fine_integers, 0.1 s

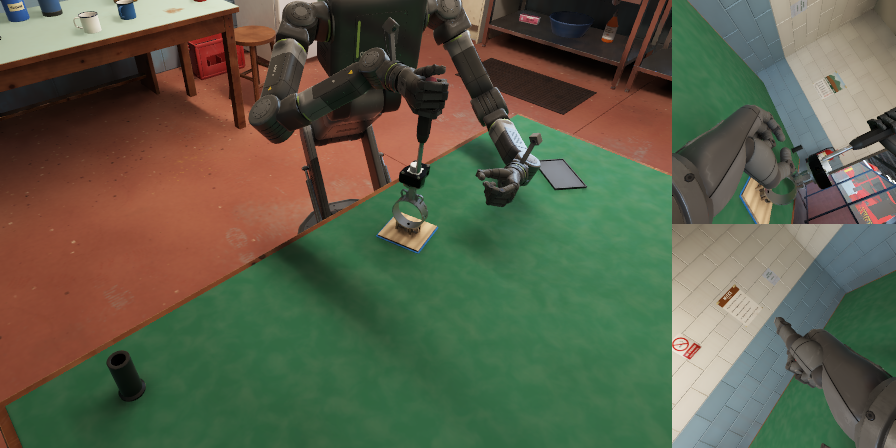R 621 -46 404, 58 81 1, 81 -58 5, 0, tips 66 95 80, 22 38 66, 5 34 61, -11 34 62, -29 46 73. L 608 57 150, -10 -97 23, -99 10 1, 4, tips 18 -34 106, 18 -61 108, 6 -44 74, -10 -40 66, -21 -39 60. Base. Camera 1429 -578 835, -73 24 -64, 31 95 0
62093,-4639,40410,-16292,-8897,-16970,0,6601,9488,7977,2157,3762,6580,460,3413,6088,-1112,3376,6159,-2885,4593,7297,60784,5704,14974,9741,-10682,12198,368,1798,-3351,10599,1801,-6069,10799,628,-4368,7377,-985,-4012,6585,-2090,-3911,5967,0,0,0

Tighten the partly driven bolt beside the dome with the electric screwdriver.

62075,-4683,40385,-16339,-8890,-16931,0,6395,9551,7993,2170,3952,6273,469,3721,5697,-1118,3584,5875,-2890,4596,7180,60795,5685,14974,9737,-10676,12197,320,1805,-3388,10599,1794,-6068,10786,621,-4321,7362,-989,-4061,6553,-2072,-3913,5980,13,-6,-1
